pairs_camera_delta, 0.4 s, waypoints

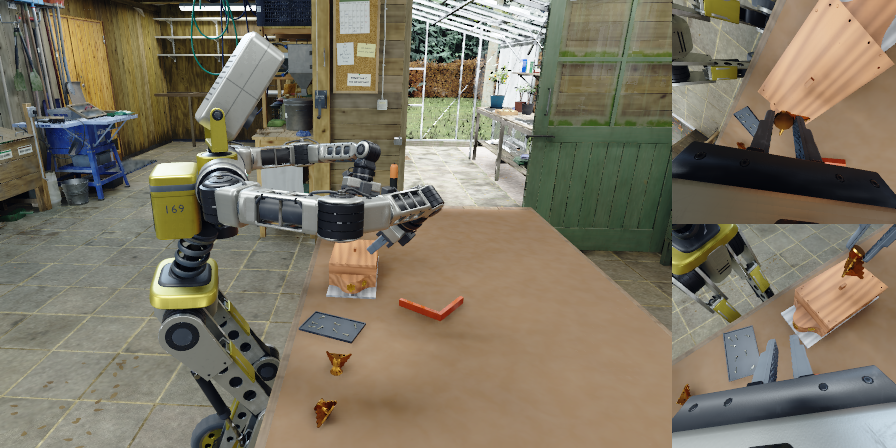R 101 59 1218, -53 54 66, 52 -40 75, 18. L 58 -15 1421, -19 98 2, 92 17 37, 27. Base. Camera 646, 0 -95 -32

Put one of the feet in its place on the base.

R: position x=-18 y=+51 z=-70 rotation rx=+17.5 ry=-18.7 rz=-26.5 | L: position x=-26 y=-4 z=+66 rotation rx=+6.8 ry=+13.6 rz=-2.5 grip=-10 | base forward=+0 left=+0 turn_left=+0.0
